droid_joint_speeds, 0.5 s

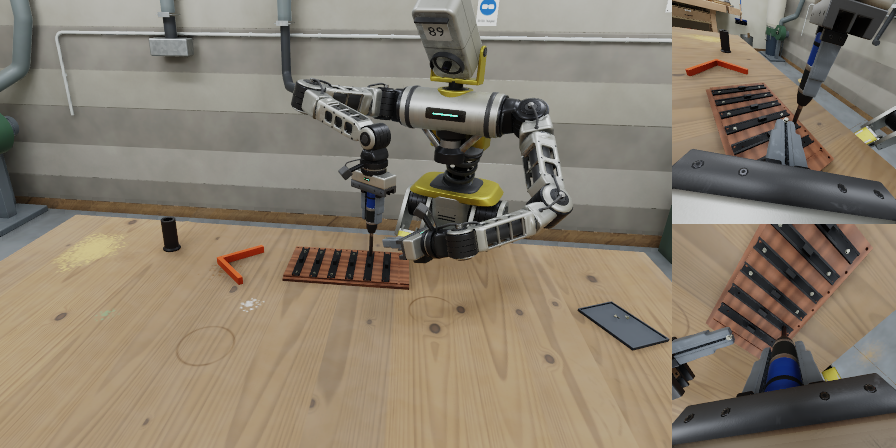R joints 101 24 -105 98 -81 78 86, 432 -63 126, -1 0 -100, -26 -97 0, 32. L joints 53 25 -57 64 -54 75 -87, 483 12 92, -25 -91 -32, -97 26 0, 2. Torso joints 346. Base. Camera 1491 454 623, -79 -46 -40, -51 86 1

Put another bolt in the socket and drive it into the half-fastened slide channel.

[-0.06, -0.08, 0.06, -0.34, 0.23, 0.16, -0.28, 0.80, 0.00, 0.00, 0.00, 0.01, 0.00, 0.00, 0.00, 1.00, 0.000, 0.000, 0.000, 0.000]
